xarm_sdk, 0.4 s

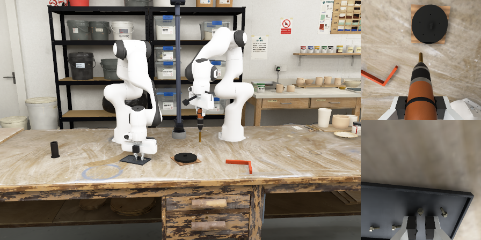R 430 -243 18, 0 0 -100, 37 93 0, 10. L 434 94 268, 0 0 -100, -91 -41 0, 32. Camera 2013 -113 618, -97 6 -24, 6 100 0
right.set_servo_cartesian([429.7, -242.9, 18.2, 180.0, 0.1, 158.3])
right.set_gripper_position(111)
left.set_servo_cartesian([433.9, 93.9, 267.8, 180.0, -0.2, -66.1])
left.set_gripper_position(338)

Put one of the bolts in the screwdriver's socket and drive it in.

right.set_servo_cartesian([429.8, -242.6, 16.1, 180.0, 0.1, 158.3])
left.set_servo_cartesian([434.0, 93.9, 268.5, 180.0, -0.2, -66.1])
left.set_gripper_position(0)
